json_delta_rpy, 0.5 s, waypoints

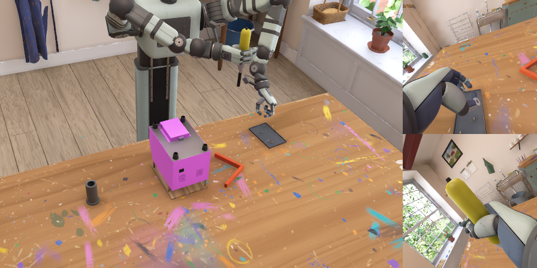R 553 149 481, 1 100 4, 100 -1 2, 0, tips 12 46 97, 18 39 104, 4 34 101, -10 35 100. L 490 271 120, 28 -38 -88, -84 -54 -3, 4, tips 15 -28 91, 15 -51 92, 5 -37 62, -8 -34 56. Base. Camera 1753 -579 1218, -71 32 -63, 37 93 7

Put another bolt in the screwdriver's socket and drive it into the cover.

{"right": {"position": {"x": 1.1, "y": -2.6, "z": 2.0}, "rotation": {"roll": -0.2, "pitch": -0.1, "yaw": -0.1}, "thumb": {"thumb_x": 5.0, "thumb_y": 17.9, "thumb_z": -11.0}, "index": {"index_x": -1.9, "index_y": -17.1, "index_z": -9.6}, "middle": {"middle_x": 0.6, "middle_y": -1.9, "middle_z": -1.3}, "ring": {"ring_x": 1.8, "ring_y": -2.4, "ring_z": -1.3}}, "left": {"position": {"x": -29.8, "y": 33.3, "z": -60.0}, "rotation": {"roll": 23.6, "pitch": 12.5, "yaw": 9.1}, "grip": 0.04, "thumb": {"thumb_x": 0.0, "thumb_y": 0.1, "thumb_z": 0.0}, "index": {"index_x": -0.1, "index_y": -0.1, "index_z": 0.1}, "middle": {"middle_x": -0.8, "middle_y": -0.1, "middle_z": 0.3}, "ring": {"ring_x": 0.0, "ring_y": 0.0, "ring_z": 0.1}}, "base": {"forward": -0.2, "left": -0.6, "turn_left": 0.0}}
